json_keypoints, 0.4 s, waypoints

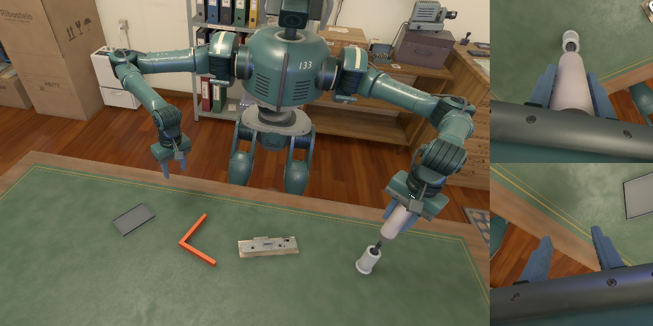R 372 -301 132, -1 -1 -100, 77 -64 0, 50. L 516 330 239, 2 -2 -100, -65 -76 1, 37. Base. Camera 996 1 796, -73 -9 -68, -17 98 6
{"right": {"points": [372.5, -300.2, 252.2, 344.6, -278.7, 132.2, 398.5, -324.0, 132.2]}, "left": {"points": [514.5, 332.1, 358.9, 497.8, 307.8, 239.1, 534.9, 351.7, 238.8]}, "base": [0.0, 0.0, 0.000]}

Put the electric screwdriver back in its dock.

{"right": {"points": [372.1, -300.3, 252.4, 344.3, -278.8, 132.3, 398.2, -324.1, 132.4]}, "left": {"points": [515.0, 332.6, 314.2, 501.5, 312.0, 194.4, 532.1, 348.3, 194.1]}, "base": [0.0, 0.1, 0.000]}
